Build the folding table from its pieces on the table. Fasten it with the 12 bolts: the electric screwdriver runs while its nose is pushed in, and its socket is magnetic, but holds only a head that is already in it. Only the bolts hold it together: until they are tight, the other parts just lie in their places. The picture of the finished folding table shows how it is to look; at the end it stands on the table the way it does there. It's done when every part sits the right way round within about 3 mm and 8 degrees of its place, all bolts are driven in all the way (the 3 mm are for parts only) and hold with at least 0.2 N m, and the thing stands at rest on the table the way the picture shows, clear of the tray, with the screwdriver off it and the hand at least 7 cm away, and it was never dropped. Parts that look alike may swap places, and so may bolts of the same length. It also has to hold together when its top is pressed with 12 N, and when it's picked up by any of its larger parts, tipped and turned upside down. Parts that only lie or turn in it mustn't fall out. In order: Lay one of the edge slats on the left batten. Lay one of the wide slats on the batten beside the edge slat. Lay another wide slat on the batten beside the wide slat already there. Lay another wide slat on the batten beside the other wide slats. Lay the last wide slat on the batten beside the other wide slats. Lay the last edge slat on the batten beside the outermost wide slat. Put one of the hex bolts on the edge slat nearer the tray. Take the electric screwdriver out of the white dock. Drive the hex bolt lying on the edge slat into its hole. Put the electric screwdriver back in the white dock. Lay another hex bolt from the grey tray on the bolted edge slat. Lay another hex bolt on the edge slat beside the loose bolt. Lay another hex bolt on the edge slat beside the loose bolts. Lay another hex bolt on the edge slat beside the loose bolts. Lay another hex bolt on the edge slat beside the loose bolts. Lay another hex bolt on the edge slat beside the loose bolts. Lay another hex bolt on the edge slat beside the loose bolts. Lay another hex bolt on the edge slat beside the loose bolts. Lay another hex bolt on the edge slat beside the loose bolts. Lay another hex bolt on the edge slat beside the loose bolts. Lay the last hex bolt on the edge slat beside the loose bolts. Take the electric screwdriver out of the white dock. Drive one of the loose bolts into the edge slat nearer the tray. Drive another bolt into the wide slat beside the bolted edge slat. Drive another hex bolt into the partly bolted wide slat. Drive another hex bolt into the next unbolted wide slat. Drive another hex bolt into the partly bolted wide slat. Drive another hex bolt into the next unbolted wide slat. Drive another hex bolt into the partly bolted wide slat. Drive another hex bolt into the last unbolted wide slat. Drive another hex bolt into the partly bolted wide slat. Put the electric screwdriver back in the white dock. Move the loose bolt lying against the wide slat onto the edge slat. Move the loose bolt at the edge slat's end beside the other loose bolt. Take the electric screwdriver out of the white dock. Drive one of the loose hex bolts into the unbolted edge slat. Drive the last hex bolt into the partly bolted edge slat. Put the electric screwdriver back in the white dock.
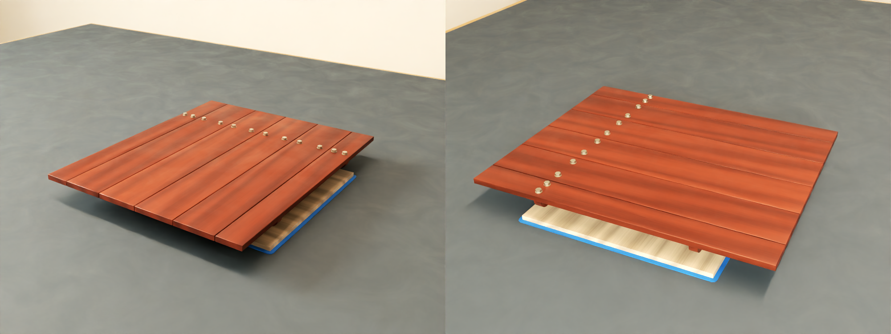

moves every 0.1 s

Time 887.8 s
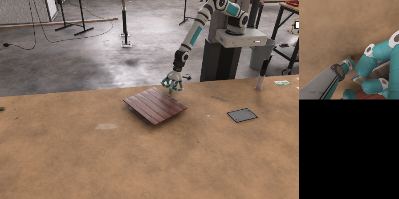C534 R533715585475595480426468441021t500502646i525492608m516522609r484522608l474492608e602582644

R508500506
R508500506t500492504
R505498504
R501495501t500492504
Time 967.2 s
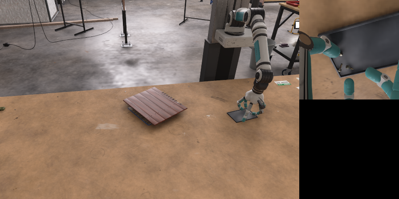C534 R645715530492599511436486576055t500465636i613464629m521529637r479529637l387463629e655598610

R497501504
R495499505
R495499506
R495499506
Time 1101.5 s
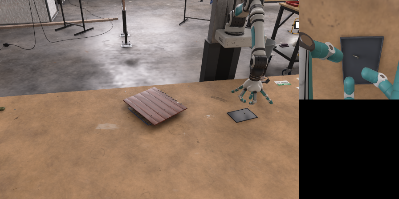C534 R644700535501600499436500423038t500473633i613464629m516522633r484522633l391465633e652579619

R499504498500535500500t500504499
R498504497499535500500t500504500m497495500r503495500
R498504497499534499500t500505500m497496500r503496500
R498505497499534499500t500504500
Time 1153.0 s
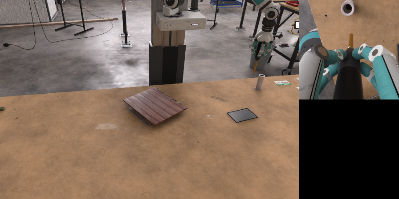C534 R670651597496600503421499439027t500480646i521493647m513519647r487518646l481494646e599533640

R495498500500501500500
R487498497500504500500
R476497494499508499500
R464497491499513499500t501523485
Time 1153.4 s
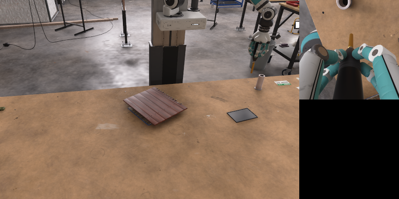C534 R664651595497600503416499446027t500480646i521493647m513519647r487518646l481494646e597531640

R455497488500516500500t501523485
R450498487500518500500t501523485
R448498486499518500500
R447498486499519500500
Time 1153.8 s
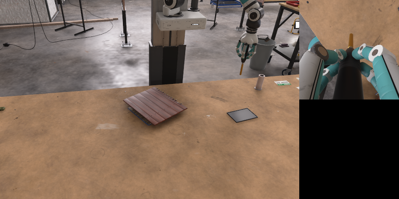C534 R643651589498600503405499470027t500480646i521493647m513519647r487518646l481494646e587523638

R446497486500519500500
R446497487500518500500t501523486r521475477l528509480
R447497487499518500500t501523486
R448498488499519500500t501523486
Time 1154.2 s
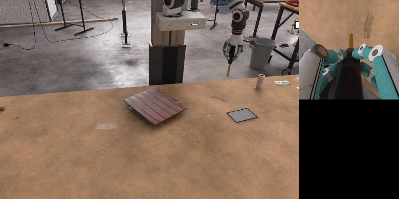C534 R620651583500600503400500498027t500480646i521493647m513519647r487518646l481494646e575517636

R447498488500519500500t501523486
R446498487500518500500t501523486
R447498487500518500500t501523486
R447498488500519500500t501523486
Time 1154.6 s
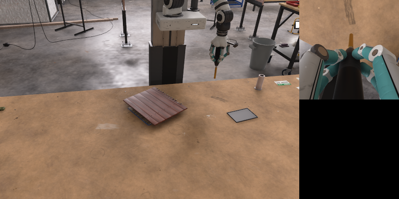C534 R598651577501600504403500525027t500480646i521493647m513519647r487518646l481494646e565513634

R448498487500519500500t501523486
R447499487500518500500t501523486
R447499487500518500500t501523486
R448498487501519500500t501523486
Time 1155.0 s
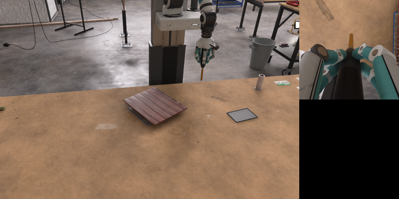C534 R576651571503600504414501551027t500480646i521493647m513519647r487518646l481494646e555512632

R449498486501519500500t501523486
R448498487501518501500t501523486
R447497487500518501500t501523486
R448497488500519500500t501523486
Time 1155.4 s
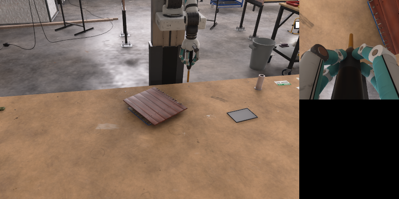C534 R554651564505600504431500572027t500480646i521493647m513519647r487518646l481494646e545512630

R448498488501519500500t501523486
R448498487501518500500t501523486
R448498485501518500500t501523486
R448499485501518501500t501523486i467515475
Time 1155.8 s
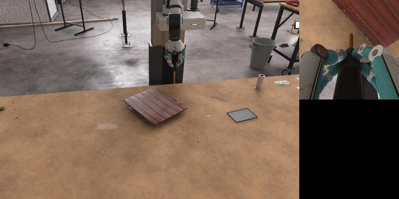C534 R532651558507600504453499588027t500480646i521493647m513519647r487518646l481494646e535514626

R456504488500513501500t501523486
R475516497498498502500t501523486
R492522505496481504500t501523486
R503516511494468506500t501523486
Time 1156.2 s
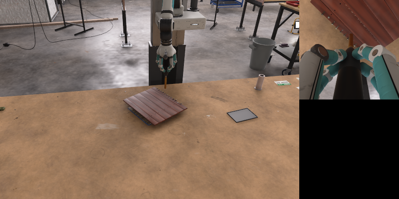C534 R523658557503600501444500583027t500480646i521493647m513519647r487518646l481494646e530518622

R507507514494461508500t501523486
R508503515495459509500t501523486l527509480
R507503515496459509500t501523486
R507503515497459510500t501523486
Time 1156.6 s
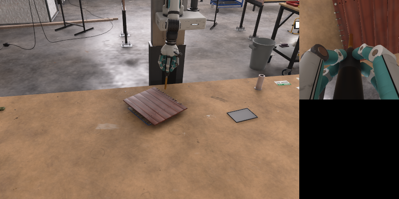C534 R525660563492599492407495537027t500480646i521493647m513519647r487518646l481494646e534515625

R506503516498459511500t501523486l527509481
R506503516500460512500t501523486
R507503515501461512500t501523486
R506503514502463512500t501523486
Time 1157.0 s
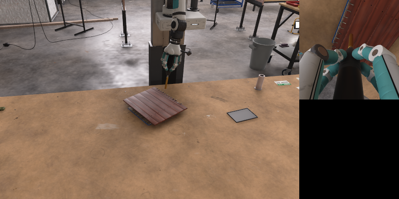C534 R528662569481597484405478479027t500480646i521493647m513519647r487518646l481494646e539513628

R506503514503463513500t501523486
R506503515504463515500t501523486
R506503515504462516500t501523486
R506504515505462516500t501523486m483467473r522476477
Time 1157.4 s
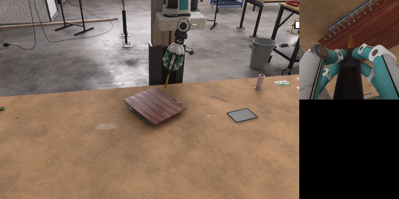C534 R531664575471593476436463432027t500480646i521493647m513519647r487518646l481494646e544512629

R506504515507462517500t501523486
R506505515508463519500t501523486
R506506515509464519500t501523486
R506506515510464520500t501523486
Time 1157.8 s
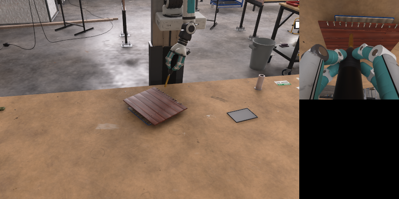C534 R533667581462587469492464407027t500480646i521493647m514518647r488518646l481494646e550514627

R505506515511465521500t501523486
R506507515512466521500t501523486
R506508514512467522500t501523486r521475477
R506508515513468522500t501523486
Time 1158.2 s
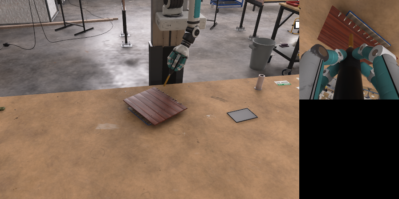C534 R535670586452579462548487413027t500480646i521493647m514518647r488518646l481494646e559519623

R506508516514469523500t501523486
R506509515515469524500t501523486
R506510515516470525500t501523486
R506511515517472526500t501523486
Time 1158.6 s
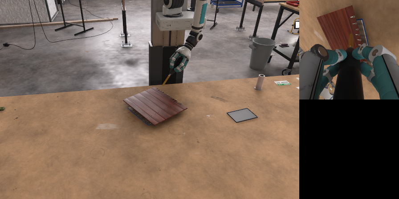C534 R538674592444570455579528445027t500480646i521493647m514518647r488518646l481494646e572528620

R506511515518473526500t501523486
R506512515519474526500t501522486
R505512514519474527500t501522486
R505512514520475528500t501522486
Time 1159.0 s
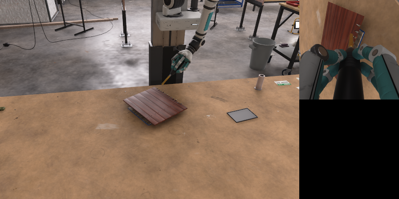C534 R540680598437559450572568489027t500480646i521493647m514518647r488518646l481494646e587540619

R506512514520477528500t501522486
R506513514521478528500t501522486
R505513515522479529500t501522486
R505512515522481530500t501522486
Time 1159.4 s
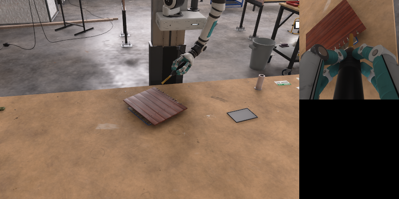C534 R543685604431547445534588533027t500480646i521493647m514519647r488518646l481494646e602555623

R505512515522482530500t501522487l526508482
R505512515524483530500t501522487
R506512515524484531500t501522487
R506512514524485531500t501522487i468515475
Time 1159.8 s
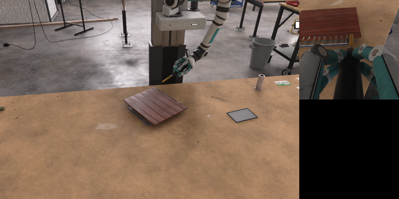C534 R546690610426534441483575564027t500480646i521493647m513518647r487518646l481494646e613569632

R506514513525487531500t501522486
R505515512525489531500t501522486
R503516510523490529500t501522487
R497520504515494519500t501522487
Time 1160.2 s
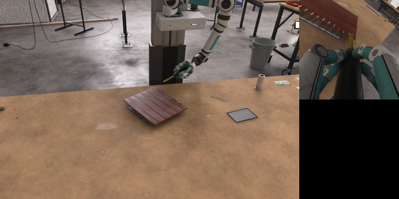C534 R548697614424521439448535578027t500480646i521493647m513518647r487518646l481494646e620584641

R491521497507498508500t501522487
R488515493t501522487
R489506493t501522487
R493501496t501522487
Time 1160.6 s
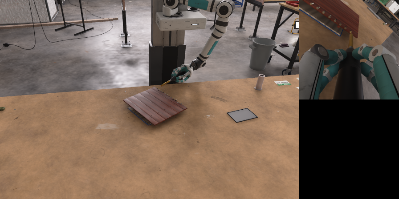C534 R543703611423521439446530579027t500480646i521493647m513518647r487518646l481494646e617592636

Rt501522487
Rt501522486
Rt501522486
Rt501522486
Rt501522486
Rt501522486
Rt501522486
Rt501522486
Rt501522487
Rt501522487
Rt502522487
Rt502522486
Rt502522486
Rt502522487
Rt502522487
Rt502522487
Rt502522487
Rt502522487
Rt502522487
Rt502522487
Rt502522487
Rt502522487l526508483
Rt502522487
Rt502522487m482467472
Rt502522487
Rt502522487
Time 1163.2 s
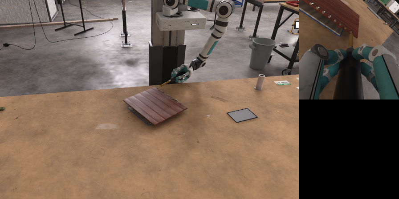C534 R543703611423521439446531579027t500480646i521493647m513518646r487518646l481494646e617592635

Rt502522487
Rt502522487
Rt502522487
Rt502522487
Rt502522487
R497500499t502522487
R495502497t502522487
R493502495t502522487
R493501494t502522487l525508483
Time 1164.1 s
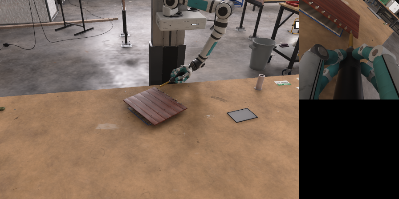C534 R542703610423521439446530579027t500480646i521493647m513518646r487518646l481494646e615593633

R495499497500499500500t502522487
Rt502522487
Rt502522487
Rt502522487
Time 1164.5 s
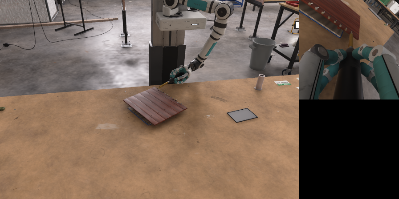C534 R541703609424521439445530578027t500480646i521493647m513518646r487518646l481494646e614594631

Rt502522487r521476478
R499499500t502522487
Rt502522487
R496500498t502522487
R493501497t502522487
R494500498t502522487
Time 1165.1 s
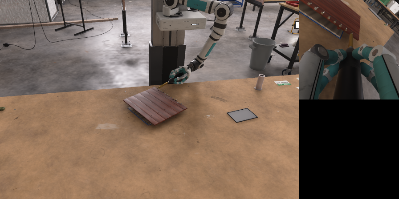C534 R539704608424521439446530578027t500480646i521493647m513518646r487518646l481494646e613594629

Rt502522487
Rt502522487
R499499501t502522487
Rt502522487
Rt502522487
Rt502522487
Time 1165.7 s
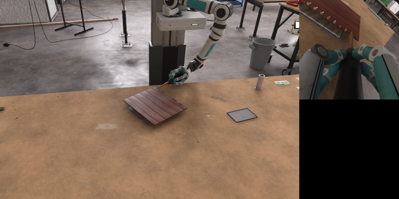C534 R539704607424521439445530578027t500480646i521493647m513518646r487518646l481494646e613594629

R498499499t502522487
R497499498t502522487
R496499498t502522487m483467472
R496500498t502522487
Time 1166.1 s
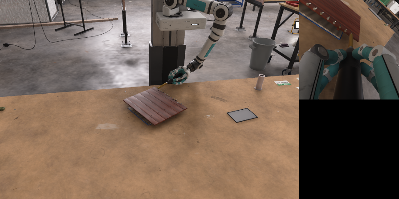C534 R538704606424521439445530578027t500480646i521493647m513518646r487518646l481494646e612594627

R496500499t502522487
R496500499t502522487
R496500499t502522487i468515476
R497501499t502522487
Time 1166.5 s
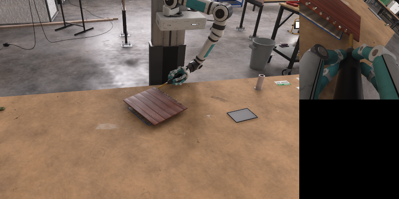C534 R537705606424521439445530578027t500480646i521493647m513518646r487518646l481494646e611595626

R497502499t502522487
Rt502522487
R496501499t502521487
R496501498t502521487
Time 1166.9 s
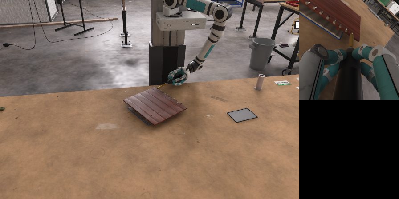C534 R537705606424520439445530578027t500480646i521493647m513518646r487518646l481494646e611596626

R495500497t502521487
R495500497t502521487
R494500497t502521487
Rt502521487
